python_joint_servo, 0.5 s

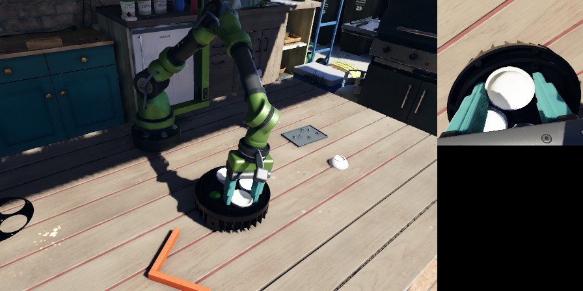R joints -34 43 -44 91 5 70 166, 458 -3 76, -4 -13 -99, -36 -92 14, 59. Camera 861 -393 590, -66 51 -55, 59 80 4
arm.servo_j([-0.585, 0.752, -0.772, 1.591, 0.085, 1.218, 2.903])
arm.gripper.move(0.059)

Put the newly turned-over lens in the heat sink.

arm.servo_j([-0.601, 0.764, -0.826, 1.610, 0.160, 1.219, 2.832])
arm.gripper.move(0.053)
